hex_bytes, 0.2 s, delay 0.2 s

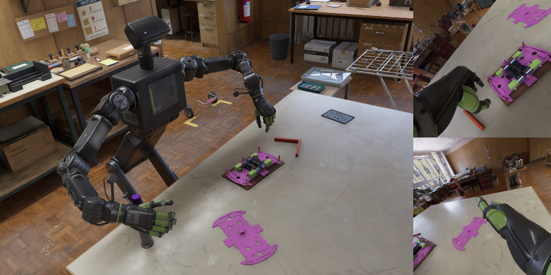R -200 784 855, 62 52 59, 73 -11 -67, 0, tips 65 95 80, 23 80 104, 5 84 111, -13 78 106, -32 69 91. L 186 848 1449, 0 100 0, -51 0 86, 21, tips 15 -22 124, 15 -72 125, 6 -43 74, -10 -40 66, -21 -39 59. Base. Camera 1759, -5 52 85, 100 9 0

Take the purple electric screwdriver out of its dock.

78D6CB69C730A698C6FFF8008008008008008008008008008008008008008008008068007FE800800800C77800800800800800800800800800800800800800800800800800800
